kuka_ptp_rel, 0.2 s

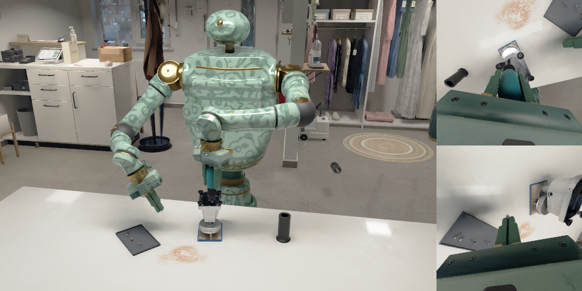R joints 39 35 -38 91 102 -100 48, 480 -173 87, -1 48 -87, -24 85 47, 2. L joints 88 12 -89 86 116 -107 78, 475 11 194, 0 0 -100, -50 -87 0, 34. Torso joints 342. Base. Camera 1554 244 735, -92 -18 -35, -19 98 0

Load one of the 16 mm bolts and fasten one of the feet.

R: PTP_REL {A1 -3.77, A2 2.68, A3 2.42, A4 2.80, A5 4.48, A6 4.84, A7 9.12}
R: GRIP(0.0)
L: GRIP(24.4)
